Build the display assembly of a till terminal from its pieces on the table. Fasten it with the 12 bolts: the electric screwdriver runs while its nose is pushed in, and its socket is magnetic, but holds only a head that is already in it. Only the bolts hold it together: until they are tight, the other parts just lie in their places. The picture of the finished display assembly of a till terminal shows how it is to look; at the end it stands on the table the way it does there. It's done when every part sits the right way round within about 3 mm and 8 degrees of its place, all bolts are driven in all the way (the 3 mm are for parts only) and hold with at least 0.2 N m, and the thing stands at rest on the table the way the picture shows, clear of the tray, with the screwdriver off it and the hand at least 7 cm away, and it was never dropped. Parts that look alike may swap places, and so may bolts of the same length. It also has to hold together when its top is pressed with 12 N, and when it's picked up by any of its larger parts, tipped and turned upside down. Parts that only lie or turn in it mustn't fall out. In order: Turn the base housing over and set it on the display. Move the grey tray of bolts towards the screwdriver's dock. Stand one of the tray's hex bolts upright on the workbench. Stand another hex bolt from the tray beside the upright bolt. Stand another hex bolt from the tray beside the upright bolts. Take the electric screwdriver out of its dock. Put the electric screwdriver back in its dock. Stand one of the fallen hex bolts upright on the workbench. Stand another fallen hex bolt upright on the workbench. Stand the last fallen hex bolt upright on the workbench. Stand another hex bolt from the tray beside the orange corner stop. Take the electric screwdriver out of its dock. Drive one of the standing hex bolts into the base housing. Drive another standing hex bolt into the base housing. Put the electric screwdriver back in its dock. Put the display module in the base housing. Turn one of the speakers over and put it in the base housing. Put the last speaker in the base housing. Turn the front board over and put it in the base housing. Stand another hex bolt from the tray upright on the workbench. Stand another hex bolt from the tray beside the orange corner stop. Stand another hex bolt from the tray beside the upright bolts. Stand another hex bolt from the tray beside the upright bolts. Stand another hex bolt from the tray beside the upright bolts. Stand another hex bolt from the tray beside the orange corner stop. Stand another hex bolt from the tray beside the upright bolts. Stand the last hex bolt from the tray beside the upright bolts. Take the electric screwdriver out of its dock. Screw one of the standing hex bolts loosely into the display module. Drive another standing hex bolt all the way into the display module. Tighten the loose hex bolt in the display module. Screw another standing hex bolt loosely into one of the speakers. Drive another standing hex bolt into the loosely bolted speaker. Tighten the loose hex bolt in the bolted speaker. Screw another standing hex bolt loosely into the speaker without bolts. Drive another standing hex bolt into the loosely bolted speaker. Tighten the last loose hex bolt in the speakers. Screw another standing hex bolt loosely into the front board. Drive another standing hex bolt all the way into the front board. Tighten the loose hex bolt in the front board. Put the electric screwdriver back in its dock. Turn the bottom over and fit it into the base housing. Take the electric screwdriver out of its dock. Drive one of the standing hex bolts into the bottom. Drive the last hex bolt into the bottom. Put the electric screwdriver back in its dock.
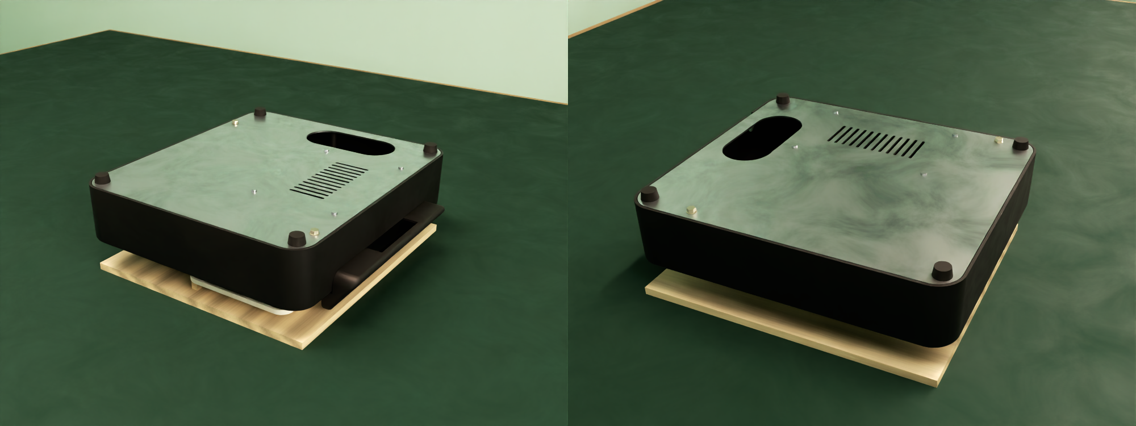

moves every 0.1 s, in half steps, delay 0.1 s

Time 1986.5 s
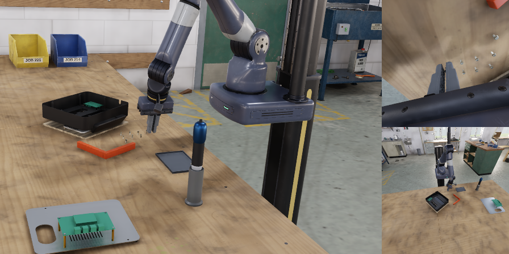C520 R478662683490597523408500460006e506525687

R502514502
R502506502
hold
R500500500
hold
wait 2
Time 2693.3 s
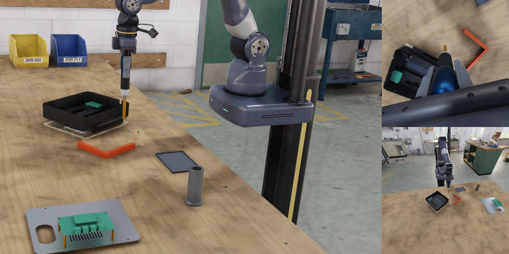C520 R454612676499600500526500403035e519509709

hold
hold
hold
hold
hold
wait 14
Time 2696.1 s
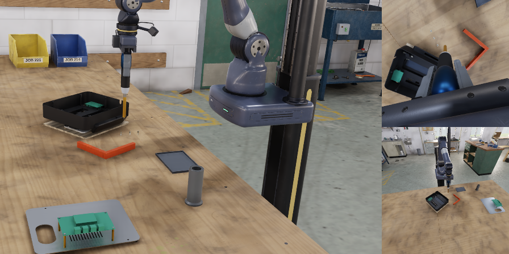C520 R454610677499600500526500403035e520508709

R477474561
R470486579
R466494587
R462496591
R458498591
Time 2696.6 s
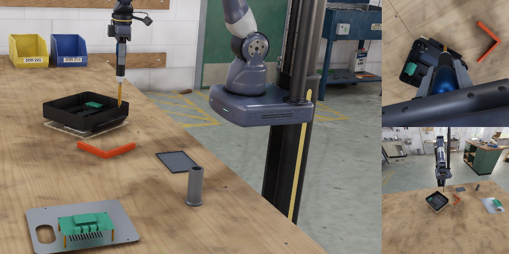C520 R447605694499600499526499403035e519507717

R454500595
R456500595
R458500593
R460498583500500502500
R464500571
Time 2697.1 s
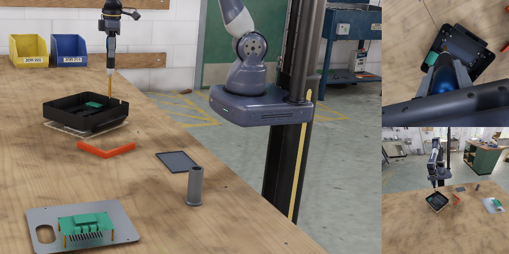C520 R435606719499600499526499403035e511510725

R475500551
R485500532
R494498514
hold
hold
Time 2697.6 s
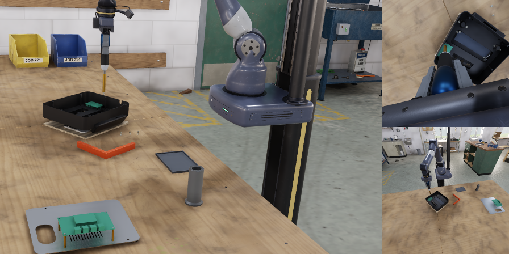C520 R429606732499600499526500403035e507513730

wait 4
R502498502
hold
hold
R502496500
hold
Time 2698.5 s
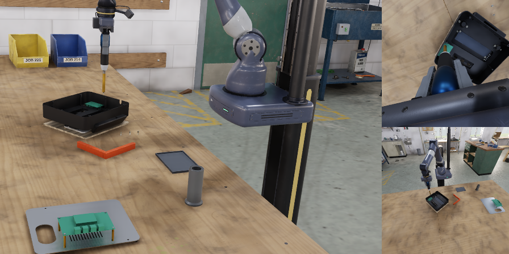C520 R429607732499600499526500403035e507513730

hold
hold
hold
hold
hold
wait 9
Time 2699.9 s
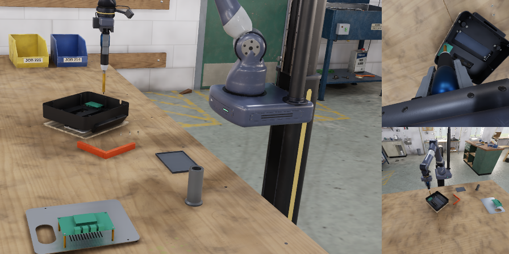C520 R429606732499600499526500403035e507513730

hold
hold
hold
hold
hold
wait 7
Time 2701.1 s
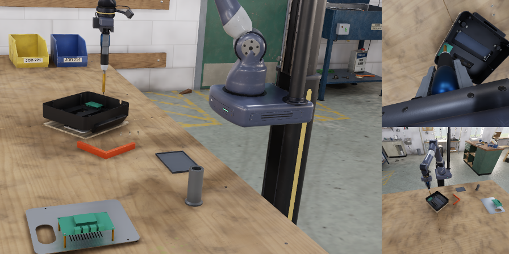C520 R429606732499600499526500403035e507513730

hold
hold
hold
hold
hold
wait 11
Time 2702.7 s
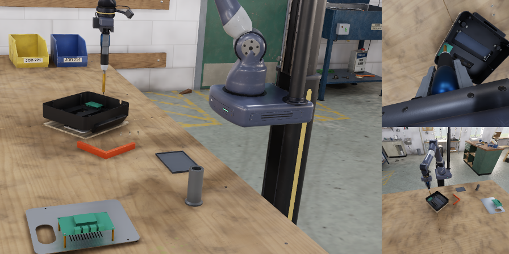C520 R429606732499600499526500403035e507513730

hold
hold
hold
hold
hold
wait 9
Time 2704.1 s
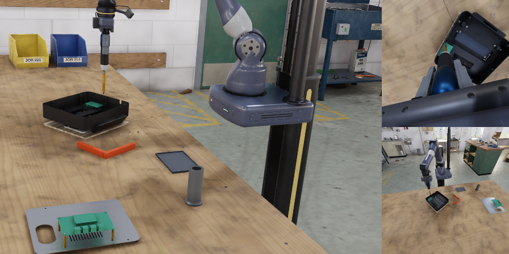C520 R429606732499600499526500403035e507513730

hold
hold
hold
hold
hold
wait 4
